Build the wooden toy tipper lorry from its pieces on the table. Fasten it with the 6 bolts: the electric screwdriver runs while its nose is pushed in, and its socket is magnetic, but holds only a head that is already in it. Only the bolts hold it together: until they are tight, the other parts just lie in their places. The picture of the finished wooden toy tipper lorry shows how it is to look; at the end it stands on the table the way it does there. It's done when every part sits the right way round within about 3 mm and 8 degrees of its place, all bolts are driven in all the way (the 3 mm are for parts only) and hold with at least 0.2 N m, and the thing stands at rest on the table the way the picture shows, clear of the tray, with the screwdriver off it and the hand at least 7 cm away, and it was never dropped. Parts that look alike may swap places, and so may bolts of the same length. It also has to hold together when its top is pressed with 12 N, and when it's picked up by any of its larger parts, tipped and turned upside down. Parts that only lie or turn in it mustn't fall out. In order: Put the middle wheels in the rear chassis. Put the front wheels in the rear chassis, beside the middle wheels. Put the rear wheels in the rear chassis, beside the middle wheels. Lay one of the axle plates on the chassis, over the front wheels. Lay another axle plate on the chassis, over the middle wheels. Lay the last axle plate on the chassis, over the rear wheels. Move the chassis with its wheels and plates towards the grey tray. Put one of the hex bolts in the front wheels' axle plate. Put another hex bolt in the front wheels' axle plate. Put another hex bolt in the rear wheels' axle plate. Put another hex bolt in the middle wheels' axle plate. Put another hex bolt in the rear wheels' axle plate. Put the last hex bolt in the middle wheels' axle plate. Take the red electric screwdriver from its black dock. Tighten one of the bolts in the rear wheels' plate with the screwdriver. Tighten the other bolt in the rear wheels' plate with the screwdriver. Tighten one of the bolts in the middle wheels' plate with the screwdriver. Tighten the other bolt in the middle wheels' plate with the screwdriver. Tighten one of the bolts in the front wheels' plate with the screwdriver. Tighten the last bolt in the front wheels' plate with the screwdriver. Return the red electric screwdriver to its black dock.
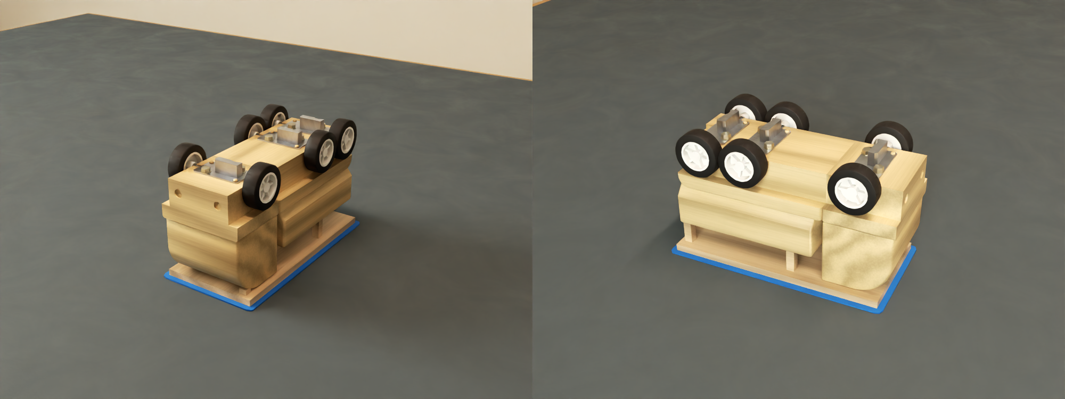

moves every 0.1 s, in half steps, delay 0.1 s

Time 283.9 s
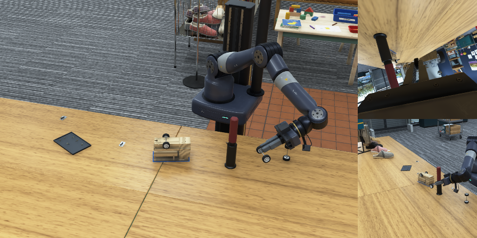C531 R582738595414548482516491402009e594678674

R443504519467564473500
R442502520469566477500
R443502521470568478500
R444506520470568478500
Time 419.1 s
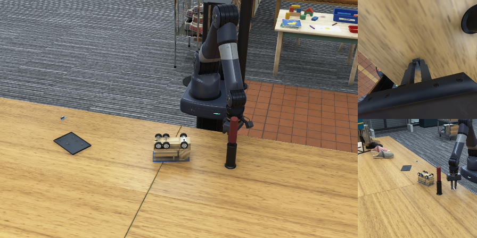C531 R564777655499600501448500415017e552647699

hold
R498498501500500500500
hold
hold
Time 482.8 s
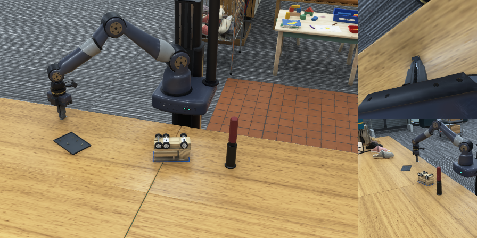C531 R367775706500600500588500452005e432669733

R524420489500462500500
R542416480502450499500
R558422472502442499500
R571436461500436500500
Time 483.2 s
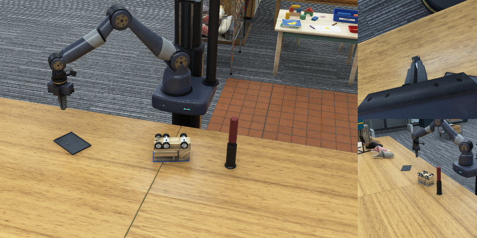C531 R372760704500600500597500477005e440659733

R579452453499434498500
R581466448499432498500
R583474447500428500500
R583480447500426500500
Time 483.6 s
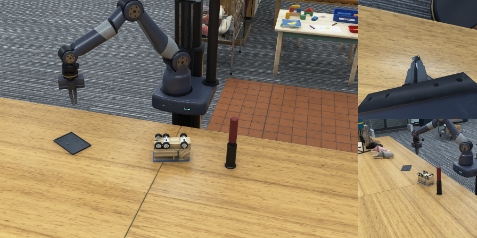C531 R389748694500600500596500528005e453649731

R585484447499424498500
R584490449499422498500
R582492452500424500500
R583496454500426500500
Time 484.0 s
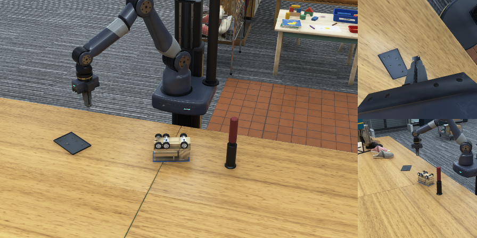C531 R408745682500600501565500576005e464644729

R586498455499424498500
R579496453499424498500
R577494450499424498500
R575496450500426500500
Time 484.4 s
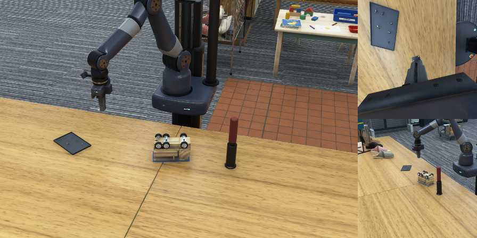C531 R426744671500600501512499599005e473642726

R575498450500424500500
R579502449499422498500
R579504449499426498500
R586504444499424498500
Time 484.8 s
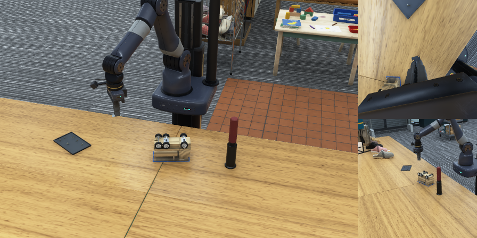C531 R443744660500600501455499589005e479641722

R588504444500426500500
R591502447500428500500
R591500451499432498500
R585500453499438498500
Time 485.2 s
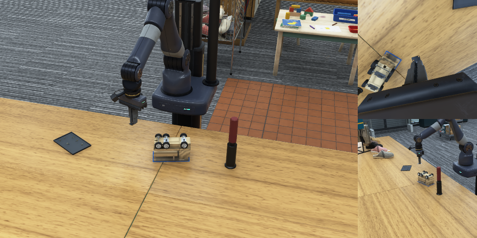C531 R462745648499600501414499551005e486643715

R582508452499442498500
R575520455499450498500
R562528462497458499500
R539532479498472501500
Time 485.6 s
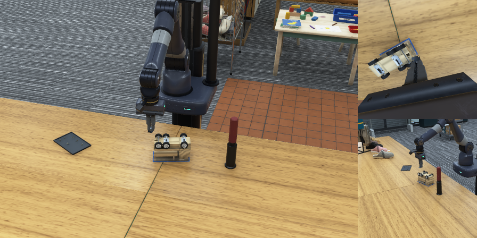C531 R480748637500600501400500509005e493646708

R515528494500486500500
R503516501
hold
hold
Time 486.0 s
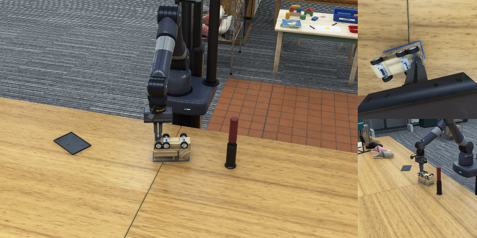C531 R486754634500600501400500494005e495649704

hold
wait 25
R501504502498500501500
R503510503496500500500
R503508503
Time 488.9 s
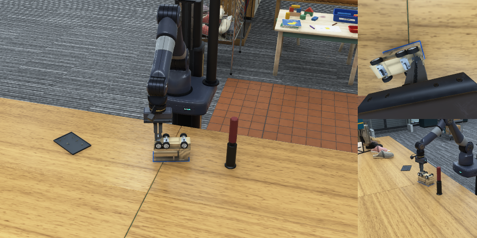C531 R486754634500600501400500495005e495649704

R501504502
R501502502
R501502502
hold
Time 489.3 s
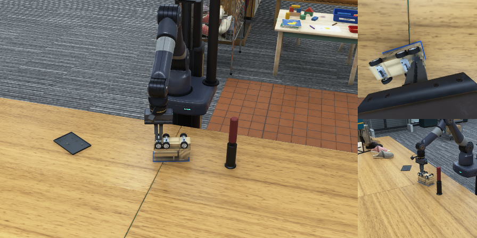C531 R486756634500600499400500495005e495649704

R499502503
R499502503
R499502503
R499502503
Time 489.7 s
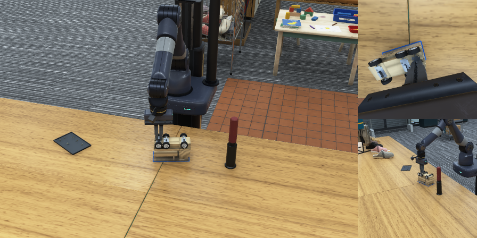C531 R486756634500600499400500495005e495649704

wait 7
R501500504
R502500506
hold
hold
R501502504
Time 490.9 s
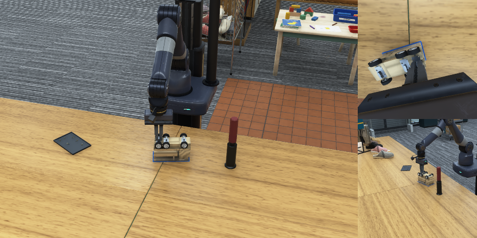C531 R486756634500600499400500495005e495649704

hold
hold
hold
hold
hold
hold
hold
R502502506
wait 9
R502502506502500499514
R502502506502500499507
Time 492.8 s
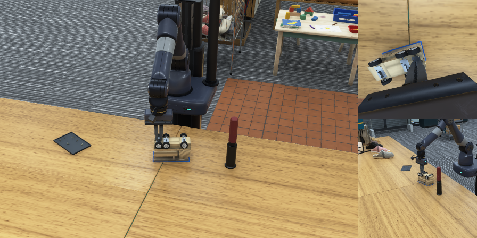C531 R486756634500600499400500495005e495649704

R501502504
hold
hold
hold
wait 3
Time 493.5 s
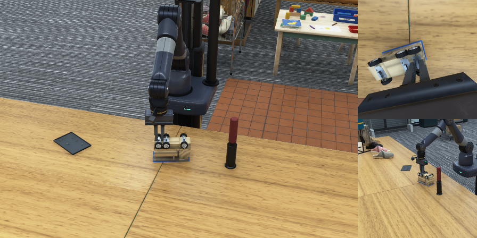C531 R487757635500600500400500495012e495649704

hold
hold
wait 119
R497492503
R497484503
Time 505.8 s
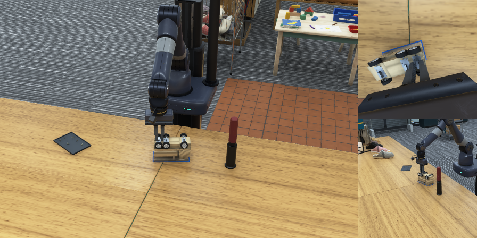C531 R487757635500600500400500495012e495649704

R499478503
R501474504500494500500
R505474502500478500500
R511478500500462500500
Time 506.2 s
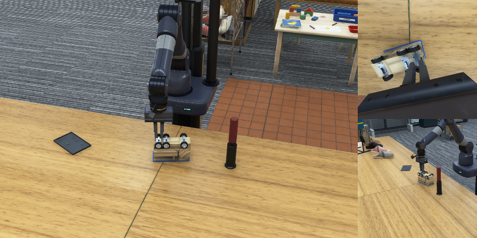C531 R486753635500600500400500493012e495648706

R518486502500446500500
R522492502500434500500
R523496500500428500500
R525498499500424500540
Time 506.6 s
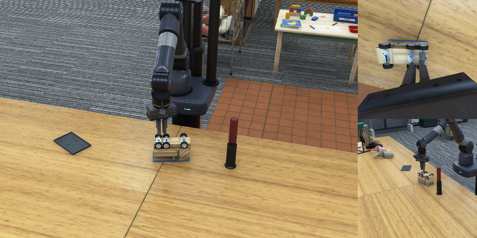C531 R490749635500600500410500456012e497647707

R525502499500424500540
R523502500500426500540
R523504498500426500540
R521506499501428502534
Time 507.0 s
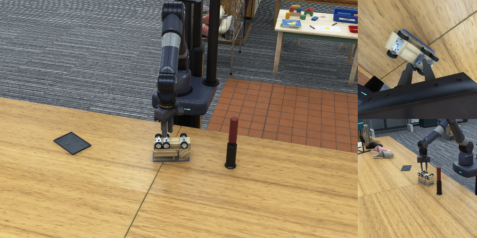C531 R495750634500600500449500414032e499647707

R520508501501438502500
R518508502500450500500
R511506500499464498500
R507506502500478500500
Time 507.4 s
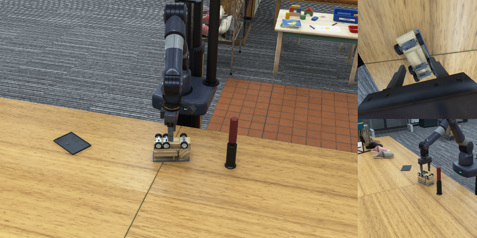C531 R500752634499600501494501400066e501648705

R503504503500490500500
hold
hold
hold
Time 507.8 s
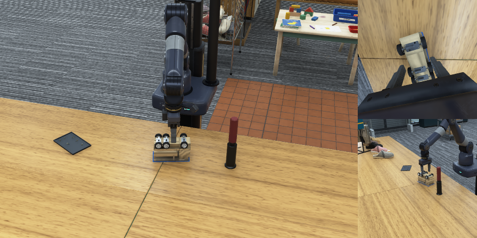C531 R501753634500600501505501400066e502648705

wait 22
R498500501500498500503
R501508502
R503518501
R503526501
